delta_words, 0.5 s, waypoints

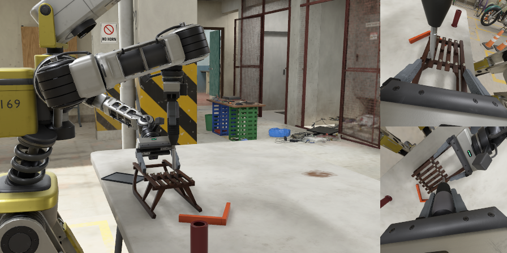R -53 185 1258, 1 100 1, 2 -1 100, 37. L -94 340 1277, 30 52 -80, -93 0 -36, 103. Base. Camera 447, 0 16 99, 100 0 0

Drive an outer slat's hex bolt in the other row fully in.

R up 1 close 10 L left 1 down 5 away 1 tipaway 1
